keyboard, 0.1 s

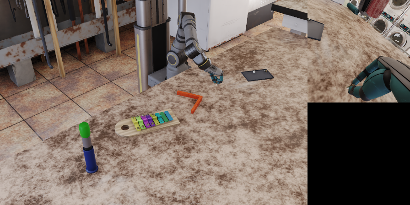R 285 892 1422, 13 97 21, 89 -2 -45, 0, tips 13 29 105, 13 48 105, 5 37 60. Base. Camera 967, -2 58 82, 100 3 0

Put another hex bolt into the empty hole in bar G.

> a13 s9 e1 x1
